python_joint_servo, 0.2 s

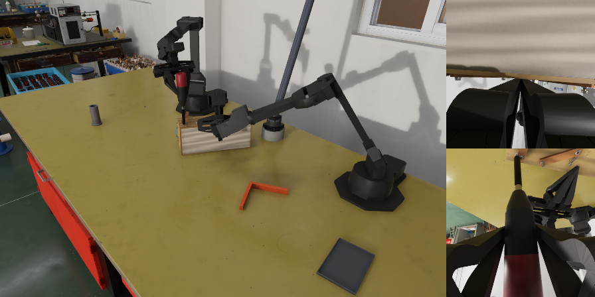R joints 35 -2 97 38 52 -56, 382 -124 266, 17 72 -67, -97 24 1, 35. L joints 49 36 80 80 68 -112, 274 -67 135, -53 -79 -31, 84 -55 -1, 0. Camera 1002 781 664, -58 -64 -50, -74 67 1
right.servo_j([0.608, -0.032, 1.692, 0.671, 0.912, -0.983])
right.gripper.move(0.035)
left.servo_j([0.864, 0.637, 1.402, 1.395, 1.187, -1.948])
left.gripper.move(0.000)

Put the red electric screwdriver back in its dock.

right.gripper.move(0.025)
